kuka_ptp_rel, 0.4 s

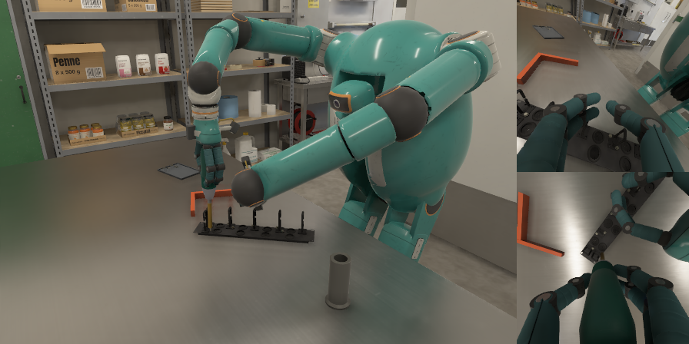R joints 110 32 -103 69 -69 70 144, 554 -53 924, 3 -2 -100, 1 100 -2, 26, tips 0 -22 145, 12 22 146, -12 20 146. L joints 85 34 -97 59 -17 72 171, 435 -10 863, -52 -71 -47, -85 47 23, 8, tips 0 13 146, 12 -11 147, -12 -12 146. Torso joints 474. Base. Camera 883 732 1259, -48 -80 -36, -85 52 -2

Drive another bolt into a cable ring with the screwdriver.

R: PTP_REL {A1 -0.41, A2 0.28, A3 -0.07, A4 -0.46, A5 -0.10, A6 -0.08, A7 -0.76}
R: GRIP(11.2)
L: GRIP(7.9)
